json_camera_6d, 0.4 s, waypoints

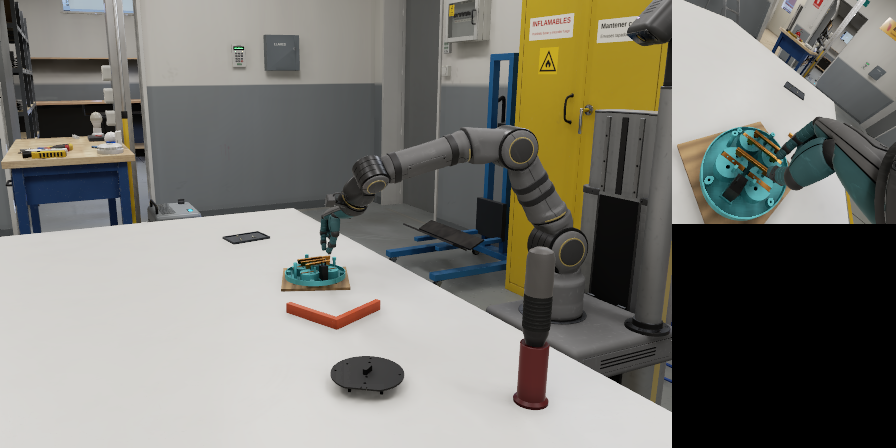R -20 52 1371, -19 96 19, -43 -25 87, 6, tips 13 26 104, 13 52 106, 6 37 62. Base. Camera 448, -1 -97 -23
{"arm": {"position": [-0.020, 0.052, 1.371], "rotation": [-0.885, -0.079, -0.460, -0.428, -0.255, 0.867], "gripper": 0.006, "thumb": [0.013, 0.026, 0.104], "index": [0.013, 0.052, 0.106], "middle": [0.006, 0.037, 0.062]}, "base": [0.000, 0.000, 0.000]}

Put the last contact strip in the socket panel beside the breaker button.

{"arm": {"position": [-0.019, 0.049, 1.380], "rotation": [-0.883, -0.091, -0.461, -0.427, -0.256, 0.867], "gripper": 0.007, "thumb": [0.013, 0.026, 0.104], "index": [0.013, 0.053, 0.105], "middle": [0.006, 0.037, 0.062]}, "base": [0.000, 0.000, 0.000]}
